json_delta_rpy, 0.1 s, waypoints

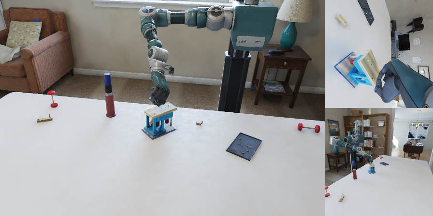R 522 -407 120, 43 -41 -80, 69 73 0, 0, tips 17 41 106, 19 54 108, 6 43 71, -10 41 63, -22 40 57. Base. Camera 1442 -235 662, -85 -12 -51, -15 99 1

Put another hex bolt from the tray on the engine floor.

{"arm": {"position": {"x": -1.4, "y": -1.0, "z": 0.1}, "rotation": {"roll": -0.3, "pitch": -0.4, "yaw": -7.0}, "thumb": {"thumb_x": 0.0, "thumb_y": 0.8, "thumb_z": -1.0}, "index": {"index_x": 0.3, "index_y": -1.9, "index_z": -0.7}, "middle": {"middle_x": -0.1, "middle_y": 0.1, "middle_z": 0.3}, "little": {"little_x": 0.5, "little_y": -1.0, "little_z": 0.6}}, "base": {"forward": 0.4, "left": -0.6, "turn_left": 0.0}}
